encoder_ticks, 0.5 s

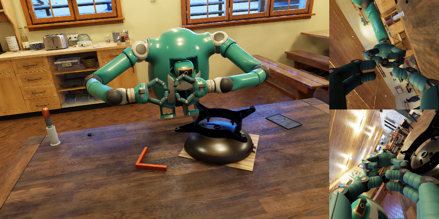R joints 46 67 -26 96 158 -61 63, 476 -152 262, 0 100 0, 50 0 -87, 5, tips 0 -11 129, 12 10 130, -12 11 130. L joints 71 41 -54 98 -35 26 71, 476 -122 260, -1 -100 2, 50 -3 -87, 27, tips 0 23 129, 12 -22 131, -12 -21 131. Torso joints 435. Base. Camera 1452 -291 614, -91 11 -41, 15 99 -8
2567,2805,1757,3145,3845,1357,2769,5,0,-11,129,12,10,130,-12,11,130,2860,2518,1439,3165,1654,2349,2857,27,0,23,129,12,-22,131,-12,-21,131,435,0,0,2048

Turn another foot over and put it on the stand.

2567,2805,1757,3146,3845,1357,2769,0,0,-8,127,12,8,130,-12,9,129,2830,2429,1480,3093,1670,2396,2788,27,0,23,129,12,-21,131,-12,-20,131,435,0,0,2048
